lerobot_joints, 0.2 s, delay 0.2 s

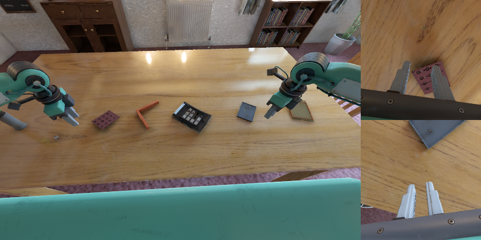R joints 93 77 -96 122 -90 87 13, 455 -387 133, 0 0 -100, 53 -85 0, 18. L joints 86 76 -90 116 -92 87 -30, 483 412 117, 0 -1 -100, 94 34 -1, 36. Torso joints 554. Base. Head -3 54. Camera 126 -4 575, 58 -3 -81, -5 -100 0
{"right_j1.pos": 93.4, "right_j2.pos": 77.3, "right_j3.pos": -95.7, "right_j4.pos": 122.4, "right_j5.pos": -90.4, "right_j6.pos": 87.3, "right_j7.pos": 13.2, "right_grip.pos": 16, "left_j1.pos": 85.9, "left_j2.pos": 76.3, "left_j3.pos": -89.7, "left_j4.pos": 115.9, "left_j5.pos": -92.2, "left_j6.pos": 87.0, "left_j7.pos": -30.3, "left_grip.pos": 32, "t1.pos": 554.4, "forward.pos": 0.0, "left.pos": 0.0, "turn_left.pos": 0.0, "pan.pos": -3.1, "tilt.pos": 54.1}

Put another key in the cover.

{"right_j1.pos": 93.4, "right_j2.pos": 77.2, "right_j3.pos": -95.8, "right_j4.pos": 122.3, "right_j5.pos": -90.4, "right_j6.pos": 87.3, "right_j7.pos": 13.2, "right_grip.pos": 16, "left_j1.pos": 82.8, "left_j2.pos": 85.6, "left_j3.pos": -88.9, "left_j4.pos": 110.9, "left_j5.pos": -92.6, "left_j6.pos": 84.7, "left_j7.pos": -17.0, "left_grip.pos": 32, "t1.pos": 554.4, "forward.pos": 0.0, "left.pos": 0.0, "turn_left.pos": 0.0, "pan.pos": -3.1, "tilt.pos": 54.1}
